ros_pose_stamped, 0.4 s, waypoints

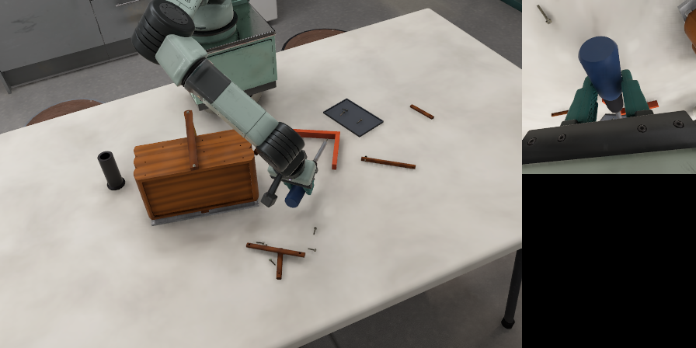R 505 1 71, -28 31 -91, -74 -67 0, 34. Camera 1240 -337 920, -67 22 -70, 39 92 -8
pose: {position: {x: 0.5048, y: 0.0009, z: 0.0713}, orientation: {x: -0.893, y: 0.395, z: 0.198, w: 0.089}}
gripper: {position: 0.0345}

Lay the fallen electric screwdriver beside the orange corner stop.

pose: {position: {x: 0.4653, y: 0.0091, z: 0.0693}, orientation: {x: -0.923, y: 0.314, z: 0.208, w: 0.072}}
gripper: {position: 0.0000}
